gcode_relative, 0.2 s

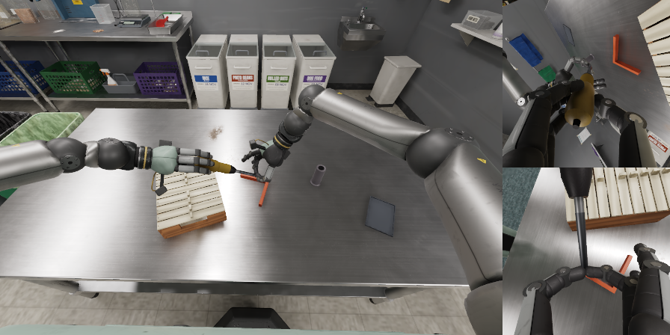R 572 -5 169, -16 50 -85, 95 31 0, 0, tips 0 -10 129, 23 78 145, 0 5 130, -23 78 145. L 527 147 270, 27 -85 -44, 46 52 -72, 30, tips 0 19 144, 23 -12 144, 0 -29 146, -23 -14 145. Base. Camera 134 3 707, 66 1 -75, 2 -100 0

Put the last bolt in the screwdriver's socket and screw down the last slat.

T1 G91 G1 X1.4 Y-2.8 Z-2.3 A0.0 B0.0 C0.0 S5.7
T1 M100 (thumb) 0.0 -4.6 0.0
T1 M100 (index) 0.0 3.5 -1.5
T1 M100 (middle) 0.0 5.4 0.0
T1 M100 (ring) 0.0 3.1 -1.6
T2 G91 G1 X-2.1 Y5.1 Z2.9 A0.0 B0.0 C0.0 S14.7
